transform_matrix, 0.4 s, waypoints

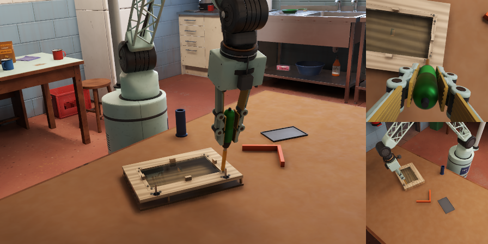R 133 -755 169, -3 24 -97, 100 7 -1, 31. Base. Camera -252 -1659 574, 26 90 -35, 95 -29 -5
matrix: -0.063 0.998 -0.025 0.133 0.967 0.067 0.245 -0.755 0.246 -0.009 -0.969 0.169; gripper: 0.031
base: 0.000 0.000 0.000

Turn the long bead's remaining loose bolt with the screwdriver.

matrix: -0.063 0.998 -0.024 0.132 0.968 0.067 0.244 -0.755 0.245 -0.008 -0.970 0.167; gripper: 0.020
